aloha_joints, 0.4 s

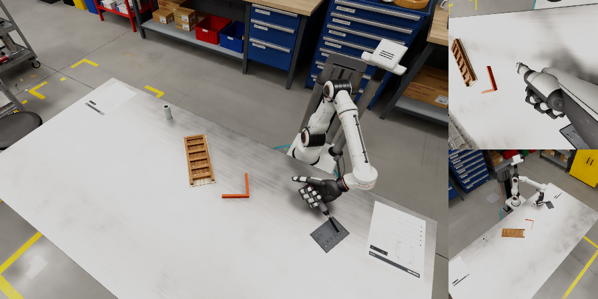R joints -37 -1 114 -77 95 -136, 537 51 841, 78 -59 -19, -42 -27 -87, 0, tips 92 136 113, 31 53 87, 8 50 79, -17 52 69, -40 57 89. Torso joints 179. Base. Camera 1151 50 1847, -54 -32 -78, -51 86 0
[-0.639, -0.022, 1.989, -1.341, 1.653, -2.375, 0.00, 0.092, 0.136, 0.113, 0.031, 0.053, 0.087, 0.008, 0.050, 0.079, -0.017, 0.052, 0.069, -0.040, 0.057, 0.089, 0.179, 0.000, 0.000, 0.000]

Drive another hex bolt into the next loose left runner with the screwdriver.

[-0.641, -0.014, 1.978, -1.329, 1.651, -2.379, 0.00, 0.091, 0.136, 0.113, 0.031, 0.057, 0.083, 0.008, 0.054, 0.078, -0.017, 0.053, 0.068, -0.040, 0.057, 0.087, 0.179, 0.000, 0.000, 0.000]
